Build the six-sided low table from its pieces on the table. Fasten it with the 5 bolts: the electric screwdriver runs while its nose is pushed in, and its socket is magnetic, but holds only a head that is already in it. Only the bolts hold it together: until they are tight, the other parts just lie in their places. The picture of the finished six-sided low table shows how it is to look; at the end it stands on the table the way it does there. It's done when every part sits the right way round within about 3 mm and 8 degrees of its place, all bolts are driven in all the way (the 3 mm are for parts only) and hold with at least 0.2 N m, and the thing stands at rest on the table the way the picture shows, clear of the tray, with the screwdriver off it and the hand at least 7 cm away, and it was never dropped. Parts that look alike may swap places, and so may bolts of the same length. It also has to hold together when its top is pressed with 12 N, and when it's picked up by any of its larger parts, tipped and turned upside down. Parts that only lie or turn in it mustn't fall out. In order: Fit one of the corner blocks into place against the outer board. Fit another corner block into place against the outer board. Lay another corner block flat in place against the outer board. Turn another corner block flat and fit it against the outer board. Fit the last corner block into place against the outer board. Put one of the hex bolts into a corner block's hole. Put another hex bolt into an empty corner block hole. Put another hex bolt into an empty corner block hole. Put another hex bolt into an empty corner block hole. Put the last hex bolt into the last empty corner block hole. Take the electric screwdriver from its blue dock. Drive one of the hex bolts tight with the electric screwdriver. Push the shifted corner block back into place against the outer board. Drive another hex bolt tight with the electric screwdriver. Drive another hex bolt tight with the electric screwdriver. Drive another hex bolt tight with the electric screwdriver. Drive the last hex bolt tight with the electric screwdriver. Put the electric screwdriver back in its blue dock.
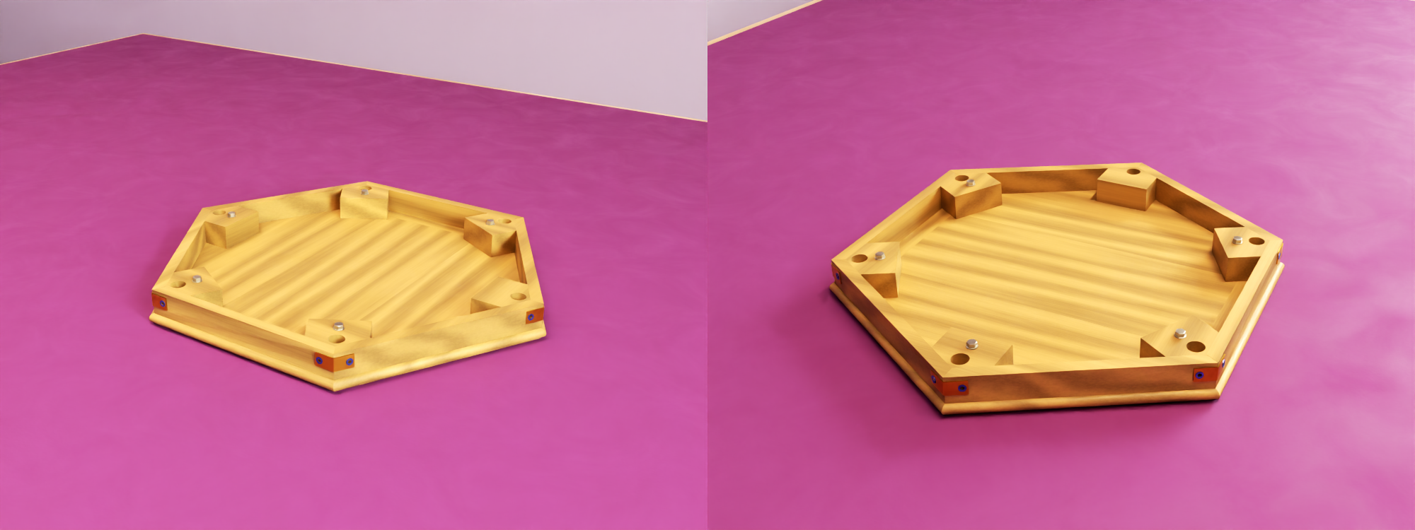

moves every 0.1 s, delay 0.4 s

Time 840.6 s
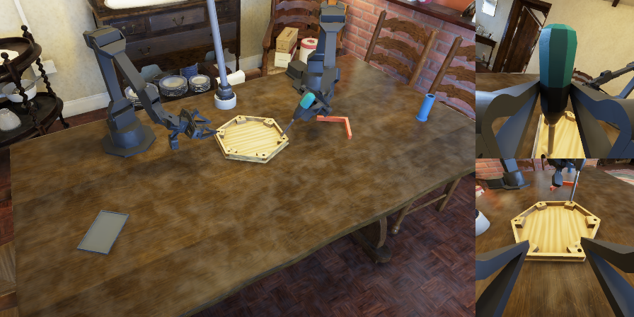C541 R481685512578549540548496412066 L558667517434483427435465567033

hold
hold
hold
hold
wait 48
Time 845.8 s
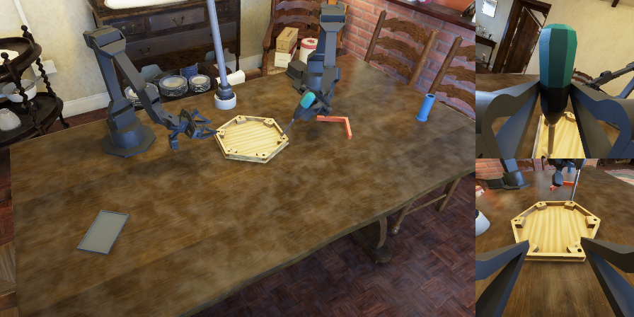C541 R481685512578549540548496412066 L558667517434483427434465567033

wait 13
R502493499500500499500 L502472500
R501487498501500499500 L505466499494499501500
R501480497504500501500 L512461496494497500500
R499473494506500504500 L527457489493492498500
R496469491508501507500 L542456483492488496500
R492467488508502512500 L557458481492484495500
R488467484508504517500 L567458482493482494500
R483468481507507521500 L573457485493481493500
